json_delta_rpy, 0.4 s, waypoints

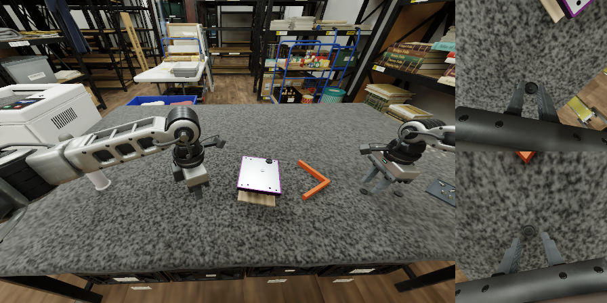R 441 -496 38, 0 0 -100, 99 -11 0, 36. L 391 76 92, -1 0 -100, -92 -40 0, 22. Base. Camera 125 -3 454, 77 -2 -64, -3 -100 0

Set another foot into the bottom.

{"right": {"position": {"x": -0.1, "y": -1.6, "z": 1.0}, "rotation": {"roll": -0.2, "pitch": 0.0, "yaw": -0.1}}, "left": {"position": {"x": 15.4, "y": -96.0, "z": 17.2}, "rotation": {"roll": -0.2, "pitch": -0.2, "yaw": -2.1}, "grip": 0.00}}
